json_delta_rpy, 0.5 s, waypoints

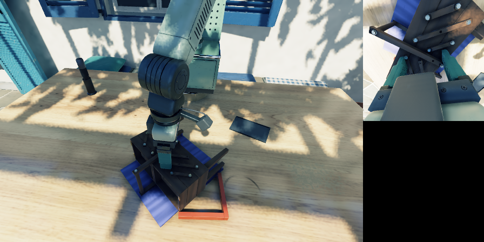R 524 -10 129, -2 0 -100, -100 -1 2, 78. Camera 816 61 502, -74 -9 -66, -14 99 1

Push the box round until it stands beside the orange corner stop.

{"arm": {"position": {"x": -0.1, "y": -0.2, "z": -0.3}, "rotation": {"roll": 0.0, "pitch": -0.1, "yaw": 0.1}, "grip": 0.98}}
